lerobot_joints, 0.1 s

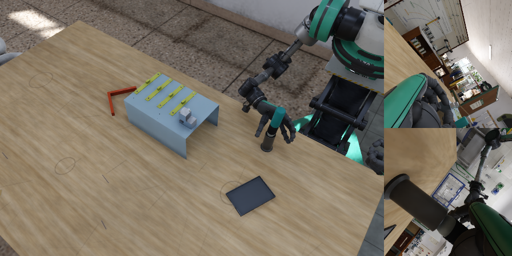R joints 30 22 -1 101 93 -69 -151, 605 -134 119, 87 49 -10, -50 86 -12, 96, tips 15 -13 123, 21 101 126, 4 106 126, -13 107 122, -28 104 102. L joints 30 42 -10 104 129 -40 26, 558 135 244, -11 -97 22, -99 11 0, 2, tips 17 -35 106, 19 -59 107, 6 -44 74, -10 -40 66, -21 -39 60. Torso joints 156. Base. Camera 1310 37 1013, -49 -38 -78, -60 80 -1
{"right_j1.pos": 29.8, "right_j2.pos": 22.4, "right_j3.pos": -0.8, "right_j4.pos": 100.6, "right_j5.pos": 92.7, "right_j6.pos": -68.9, "right_j7.pos": -150.5, "right_grip.pos": 100, "right_thumb_x.pos": 15.0, "right_thumb_y.pos": -12.8, "right_thumb_z.pos": 122.8, "right_index_x.pos": 21.1, "right_index_y.pos": 101.4, "right_index_z.pos": 125.6, "right_middle_x.pos": 4.3, "right_middle_y.pos": 106.2, "right_middle_z.pos": 125.6, "right_ring_x.pos": -12.5, "right_ring_y.pos": 106.8, "right_ring_z.pos": 121.7, "right_little_x.pos": -28.4, "right_little_y.pos": 103.9, "right_little_z.pos": 102.2, "left_j1.pos": 29.9, "left_j2.pos": 41.7, "left_j3.pos": -10.5, "left_j4.pos": 104.4, "left_j5.pos": 128.8, "left_j6.pos": -40.1, "left_j7.pos": 25.6, "left_grip.pos": 2, "left_thumb_x.pos": 17.2, "left_thumb_y.pos": -34.8, "left_thumb_z.pos": 106.0, "left_index_x.pos": 18.5, "left_index_y.pos": -59.1, "left_index_z.pos": 107.5, "left_middle_x.pos": 6.4, "left_middle_y.pos": -43.8, "left_middle_z.pos": 74.2, "left_ring_x.pos": -9.6, "left_ring_y.pos": -40.1, "left_ring_z.pos": 65.8, "left_little_x.pos": -21.1, "left_little_y.pos": -39.0, "left_little_z.pos": 59.5, "t1.pos": 156.2, "forward.pos": 0.0, "left.pos": 0.0, "turn_left.pos": 0.0}

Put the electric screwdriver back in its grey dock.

{"right_j1.pos": 25.0, "right_j2.pos": 23.9, "right_j3.pos": 2.6, "right_j4.pos": 105.1, "right_j5.pos": 94.7, "right_j6.pos": -69.8, "right_j7.pos": -150.6, "right_grip.pos": 100, "right_thumb_x.pos": 15.2, "right_thumb_y.pos": -12.3, "right_thumb_z.pos": 122.7, "right_index_x.pos": 21.3, "right_index_y.pos": 105.6, "right_index_z.pos": 123.8, "right_middle_x.pos": 4.2, "right_middle_y.pos": 105.9, "right_middle_z.pos": 125.5, "right_ring_x.pos": -12.4, "right_ring_y.pos": 106.7, "right_ring_z.pos": 121.5, "right_little_x.pos": -28.4, "right_little_y.pos": 104.1, "right_little_z.pos": 102.1, "left_j1.pos": 29.9, "left_j2.pos": 41.7, "left_j3.pos": -10.5, "left_j4.pos": 104.4, "left_j5.pos": 128.7, "left_j6.pos": -40.1, "left_j7.pos": 25.7, "left_grip.pos": 2, "left_thumb_x.pos": 17.2, "left_thumb_y.pos": -34.6, "left_thumb_z.pos": 106.0, "left_index_x.pos": 17.6, "left_index_y.pos": -59.0, "left_index_z.pos": 107.4, "left_middle_x.pos": 6.3, "left_middle_y.pos": -43.8, "left_middle_z.pos": 74.3, "left_ring_x.pos": -9.7, "left_ring_y.pos": -40.0, "left_ring_z.pos": 65.7, "left_little_x.pos": -20.7, "left_little_y.pos": -38.9, "left_little_z.pos": 59.2, "t1.pos": 156.2, "forward.pos": 0.0, "left.pos": 0.0, "turn_left.pos": 0.0}
